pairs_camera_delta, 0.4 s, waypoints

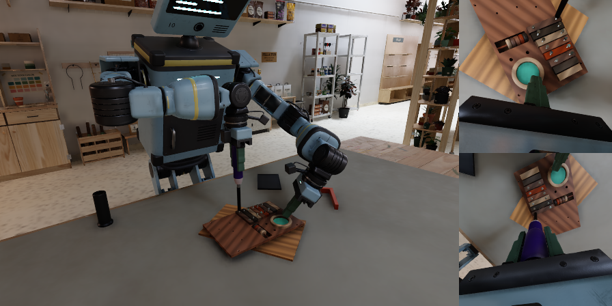R 25 36 780, 4 95 31, 38 27 -88, 35. L 176 184 790, -50 80 33, 12 -31 94, 0. Base. Camera 472, -3 -95 -31

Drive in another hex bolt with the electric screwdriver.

R: position x=+1 y=+1 z=+0 rotation rx=+0.1 ry=+0.0 rz=+0.1 grip=-14 | L: position x=+0 y=+8 z=+5 rotation rx=+0.4 ry=+0.1 rz=-0.4 grip=+1 | base forward=+0 left=+0 turn_left=+0.0
